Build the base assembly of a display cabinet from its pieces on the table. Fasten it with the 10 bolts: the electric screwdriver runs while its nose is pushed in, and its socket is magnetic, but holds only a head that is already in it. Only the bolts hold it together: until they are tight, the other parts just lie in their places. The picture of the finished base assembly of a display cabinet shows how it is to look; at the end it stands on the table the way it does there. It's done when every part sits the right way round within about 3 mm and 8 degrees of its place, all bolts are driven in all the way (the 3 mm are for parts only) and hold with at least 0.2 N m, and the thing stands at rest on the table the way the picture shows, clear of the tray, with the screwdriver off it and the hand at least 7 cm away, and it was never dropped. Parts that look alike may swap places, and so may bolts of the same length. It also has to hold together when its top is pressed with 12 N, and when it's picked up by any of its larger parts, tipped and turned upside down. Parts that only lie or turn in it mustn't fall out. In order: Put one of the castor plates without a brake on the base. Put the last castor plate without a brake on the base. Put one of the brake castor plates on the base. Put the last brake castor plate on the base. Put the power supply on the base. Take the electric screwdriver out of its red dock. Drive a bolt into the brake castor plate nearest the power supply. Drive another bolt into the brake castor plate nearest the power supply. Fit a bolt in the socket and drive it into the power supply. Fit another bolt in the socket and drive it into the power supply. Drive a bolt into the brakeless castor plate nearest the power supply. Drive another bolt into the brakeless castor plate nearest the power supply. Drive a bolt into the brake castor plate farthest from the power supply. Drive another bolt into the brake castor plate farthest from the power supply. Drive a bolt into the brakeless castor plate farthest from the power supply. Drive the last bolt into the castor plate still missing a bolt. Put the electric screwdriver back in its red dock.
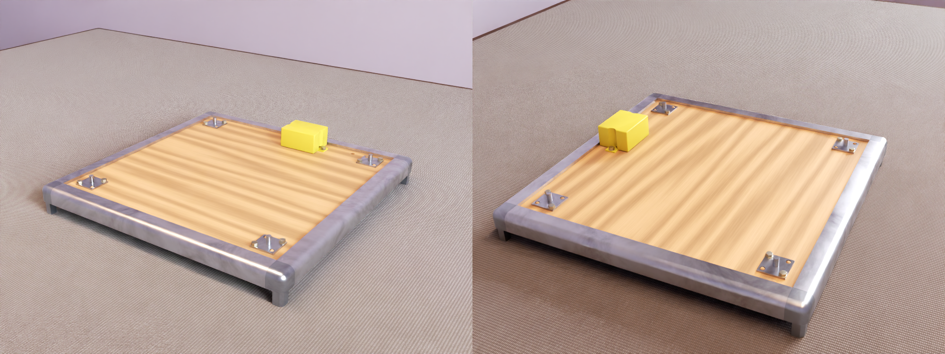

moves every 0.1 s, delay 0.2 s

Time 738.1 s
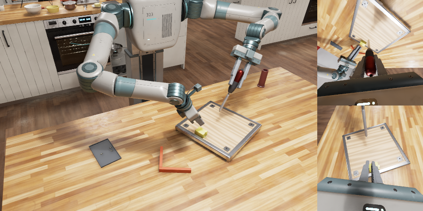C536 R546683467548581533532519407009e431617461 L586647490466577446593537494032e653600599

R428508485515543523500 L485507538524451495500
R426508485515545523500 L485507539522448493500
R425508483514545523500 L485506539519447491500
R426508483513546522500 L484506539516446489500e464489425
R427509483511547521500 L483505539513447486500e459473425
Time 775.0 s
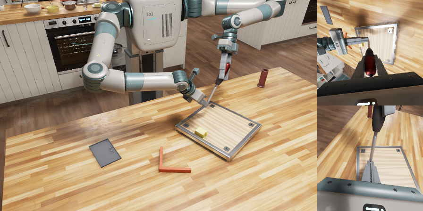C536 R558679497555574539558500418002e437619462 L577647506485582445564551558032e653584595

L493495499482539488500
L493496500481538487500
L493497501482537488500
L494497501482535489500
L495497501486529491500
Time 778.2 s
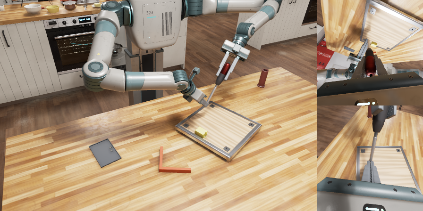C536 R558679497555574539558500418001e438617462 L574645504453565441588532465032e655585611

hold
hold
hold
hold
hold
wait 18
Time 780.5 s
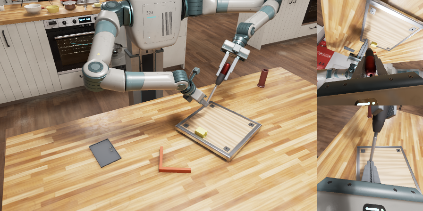C536 R558679497555574539558500418001e438617462 L574645504453565441588532465032e655585611

hold
hold
hold
hold
hold
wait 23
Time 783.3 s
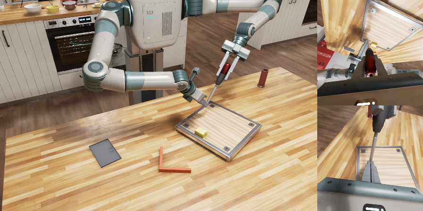C536 R558679497555574539558500418001e438617462 L574645504453565441588532465032e655585611

hold
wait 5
R499500501500500500514
R499500501500500500508
hold
hold
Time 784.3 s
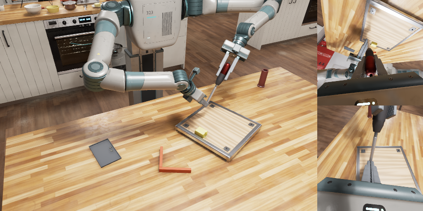C536 R558679497555574539558500418009e438617462 L574645504453565441588532465032e655585611

hold
hold
R497501499
R492505496
R483508491
R473507486
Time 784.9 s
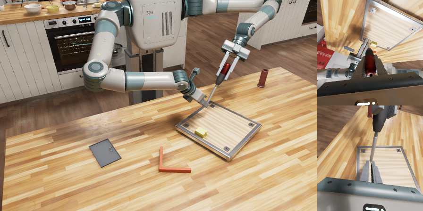C536 R558679497555574539558500418008e438618462 L574645504453565440588532465032e655585612

R462505482502504503500 L499500502503497499500
R453503479506511508500 L500502505509491500500
R447504477511520514500 L501504508517482500500
R446506476515528520500 L502507511524472501500
R447507475517535524500e468480501 L503508513528464501500
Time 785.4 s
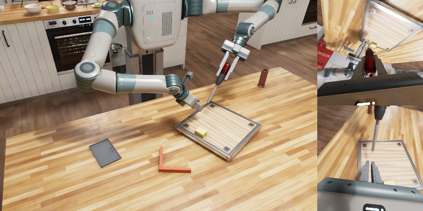C536 R548682492554575538555503416008e428618463 L574645505454567441589533468032e655585611

R447508475518539526500 L504508514529458500500
R446508475518542527500 L505508516528454498500e487478440
R445507475518544527500 L506508517526451496500
R445507475517545526500 L506508517524448494500
R445506475515546525500e473480505 L506506518521447492500e472477427
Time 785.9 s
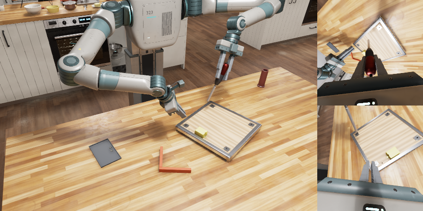C536 R528684482546582533508533406008e413611463 L576649509478586453591536523032e653580596

R446506475514547524500 L507505518517446490500
R446506475512548523500 L507504519514446487500
R446507476511549523500 L507504519510448485500e462486434
R446507475510550522500 L506505517507453485500
R446507475509550521500e478488508 L505507514505462486500
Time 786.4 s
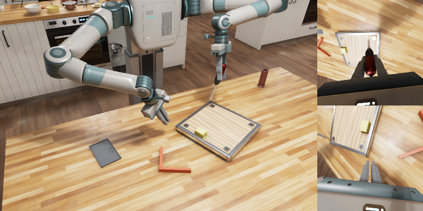C536 R507687472536590525442543431008e402604466 L578652516513596476554513583032e643572570

R446508474507551520500 L503512510503474490500
R446508474506551519500 L501515507
R447507475505551518500 L500515504
R447506475503552517505 L500512502
R446505475502552516500e481493510 L500508502500499500500
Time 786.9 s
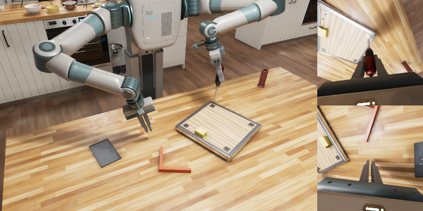C536 R486691462524596516404526490008e392600470 L580656521536593496510501599032e632571552

R446505475500553515500 L500505502
R445505474499553514497 L500502502
R447506476498551513500 L500501502
R453507479497546511500 L501501502
R461509483497538509500
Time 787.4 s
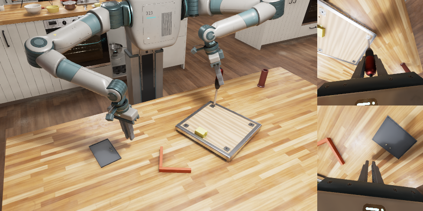C536 R465693452511599507418505556010e383597474 L580660521536593497508500600032e632574550

R473511488497527506500e497501502 L501500501
R483513493498517504500
R491515496498509503500 L500499501
R496514499499505502500
R498510500
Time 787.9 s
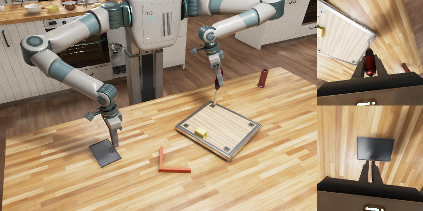C536 R451697445502600500454501589010e378598477 L580661522536593497508500600032e632574551

hold
R500501501
hold
hold
hold
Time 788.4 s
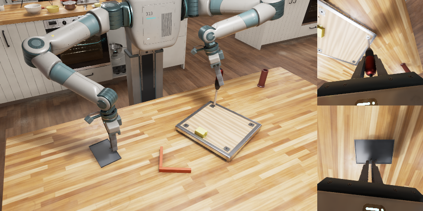C536 R449701444500600500458500591010e379599477 L580661521536593497508500600032e632575551

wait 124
R496500499500498500500
R488501495500495500500 L501499502
R483503492500494500500 L502500502
R484503493500494500500 L502500502
R489504495 L502501502
R495504498 L501501502
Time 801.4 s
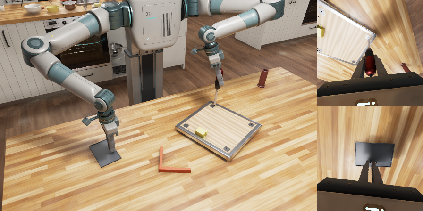C536 R446702443500600500453500589010e378599478 L580661522536593497508500600032e632575551

R498504500 L501502502
R500503501 L501503502
R501502501
R501502501 L500501502
R501503502
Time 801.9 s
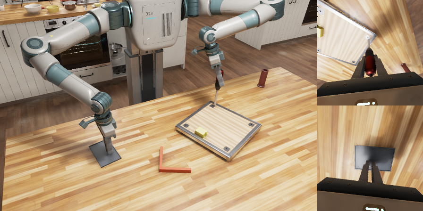C536 R444704441500600500451500587010e377600478 L581662522536593496508501600032e632575551

R500503502
R500502501 L500499501
hold
hold
hold
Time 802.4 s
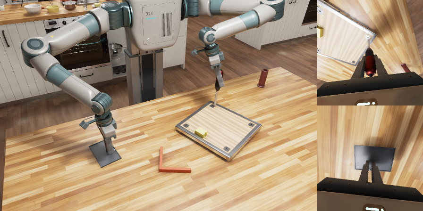C536 R444705442500600500451500587010e377600478 L581663522536593496508501600032e632576551

R500500501500500500496
hold
R500500501500500500497
hold
hold
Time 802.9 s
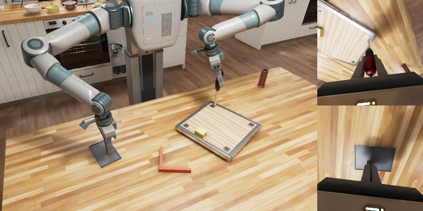C536 R444705441500600500451500587000e377600478 L581663522536593496508501600032e632576551

hold
R499500500
R498498499
R495497497
R491497494
R488497492
R487497492
R489498493
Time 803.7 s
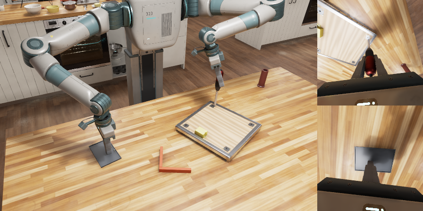C536 R443705440500600500451500587000e377600479 L581663522536593497508501600032e632576551

R492499495
R495500498
hold
R499500501500500500514
R500499501500500500511
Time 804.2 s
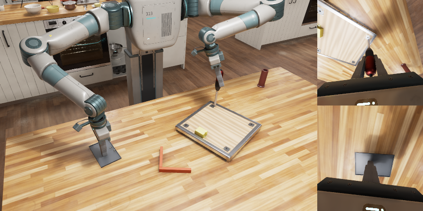C536 R439704438500600500451500587000e375600480 L581663522536593496508501600032e632576551

hold
hold
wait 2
R501496501
R501491502
R503487503
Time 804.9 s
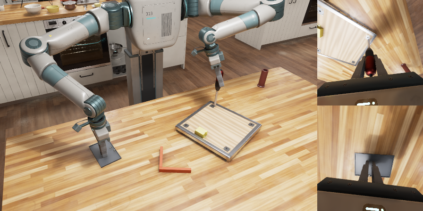C536 R439705437500600500451500587011e375600480 L581663522536593497508501600032e632576551

R507487506
R511489508
R514492510
R513495509
hold
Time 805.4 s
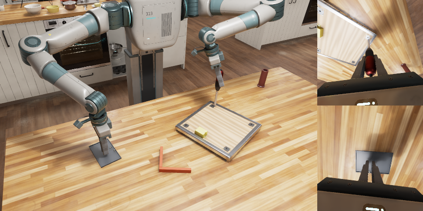C536 R441701439501600500451500587011e375599480 L581663522536593496508501600032e632576551

hold
hold
hold
hold
hold
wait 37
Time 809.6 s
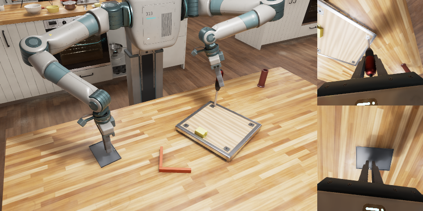C536 R443700440501600500451500587011e376599479 L581663522536593497508501600032e632576551

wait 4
R502496507500499500500e502496498 L500500502
R505494514500498500500 L500502502
R508492522499496500500 L500504502
R510492527499496500500 L500505501
R509496525500496500500
R508500519 L500504501
R505506512 L500504501
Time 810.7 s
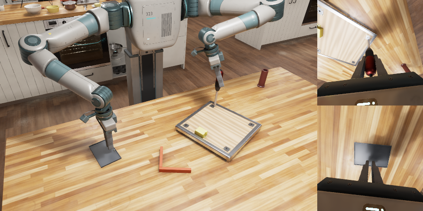C536 R445699445501600500449501586011e375597480 L581663522537593496508501600032e632577551

R504510507
R502509504
hold
hold
hold
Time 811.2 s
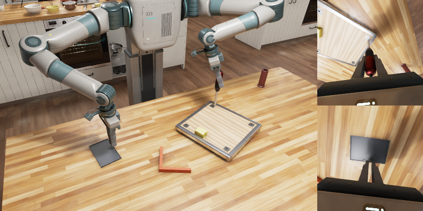C536 R447701450501600500447500585011e375599479 L581664522537593497508500600032e632577550

L501503501
R500499501
hold
hold
hold
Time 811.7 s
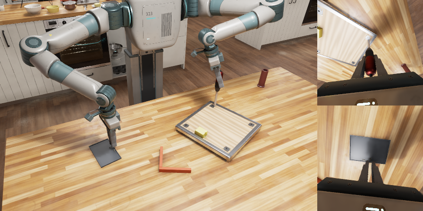C536 R447702450501600500447500585011e375599479 L581664522537593497508500600032e632577551

L501503502
hold
hold
L501503501
hold
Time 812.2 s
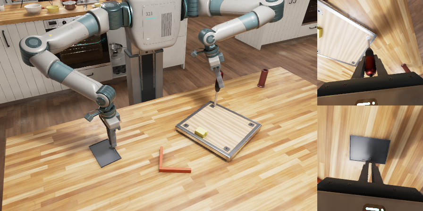C536 R447702450501600500447500585011e375599479 L581664522537593497508500600032e632577551

hold
L500503502
hold
L500503502
hold
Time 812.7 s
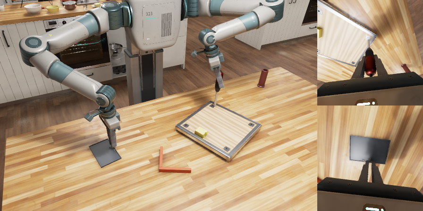C536 R447702450501600500447500585011e375599479 L581664522536593497508500600032e632577551

hold
L501504501
hold
hold
R501499501
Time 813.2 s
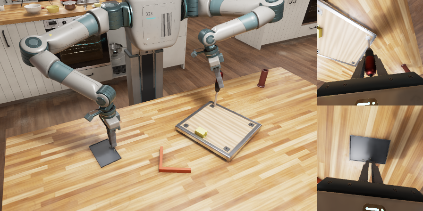C536 R447702450501600500447500585011e375599479 L581665522537593497507501600032e632578550

hold
hold
L501501501
L500498501
hold
L500498502
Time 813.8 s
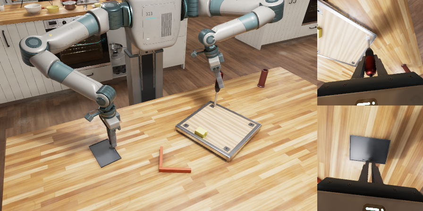C536 R447702450501600500447500585011e375599479 L581665522537593497508500600032e632578551

hold
hold
hold
L501501501
hold
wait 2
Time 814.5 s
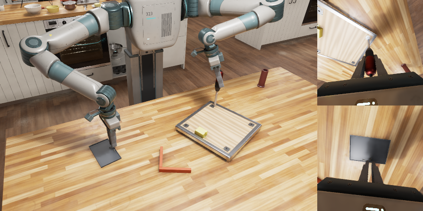C536 R447702450501600500447500585011e375599479 L581664522537593496508501600032e632577551

hold
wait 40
R499499500
R492500495499498501500
R486501490
R484502489499498501500
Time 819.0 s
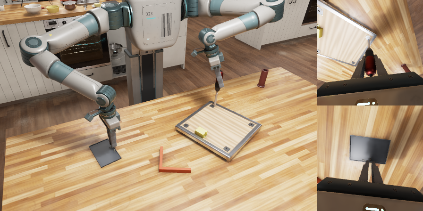C536 R447702450501600500447500585011e375599479 L581664522536593497508500600032e632577551

R487503491500498501500
R493504496
R497504498
R500503501
R500502501
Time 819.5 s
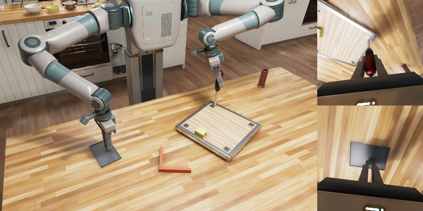C536 R442703447499600500445500583011e374599481 L581664522537593497508500600032e632577551

hold
R500501501
R501501501
R501501501
hold
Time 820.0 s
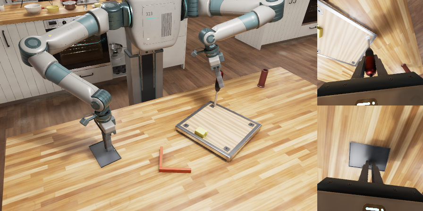C536 R442704447499600500444500583011e374600480 L581664522536593497508500600032e632577551

hold
hold
R501500501500500500496
hold
R501500501500500500497
hold
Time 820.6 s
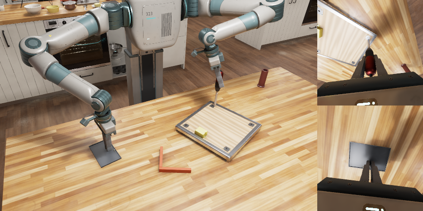C536 R442705447499600500444500583006e374600480 L581664522536593497508500600032e632577551

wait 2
R500499501
R498498500
R496497499
R491497498
R488497498
R485498497
